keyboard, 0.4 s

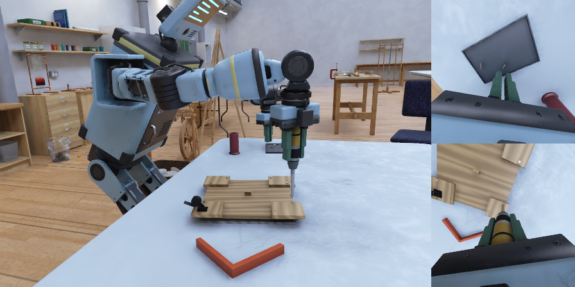R 179 222 753, -1 100 3, 89 0 45, 30. L 222 342 1411, 0 100 1, -74 1 -68, 8. Base. Camera 385, -1 24 97, 100 4 0

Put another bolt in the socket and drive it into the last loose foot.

R> f2 x29
